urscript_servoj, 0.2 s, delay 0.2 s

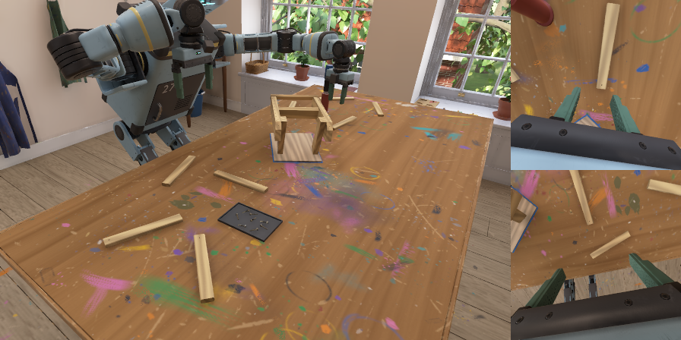R joints 144 51 -84 112 -68 106 -115, 438 -240 280, 0 1 -100, 0 -100 -1, 110. L joints 128 45 -95 62 94 -91 92, 634 403 127, 0 0 -100, 96 -27 0, 52. Torso joints 332. Base. Camera 1138 -921 563, -49 71 -50, 81 58 2
servoj([2.5139, 0.8983, -1.4598, 1.9631, -1.1814, 1.8476, -2.0054]) # right
rq_move(0) # right
servoj([2.2313, 0.7833, -1.6577, 1.0849, 1.6427, -1.5963, 1.6027]) # left
rq_move(135) # left
set_torso([0.332])
set_base([0.000, 0.000, 0.0000])

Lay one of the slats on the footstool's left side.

servoj([2.5143, 0.8985, -1.4588, 1.9614, -1.1792, 1.8484, -2.0064]) # right
servoj([2.1806, 0.7147, -1.6543, 0.9025, 1.6252, -1.5549, 1.6030]) # left
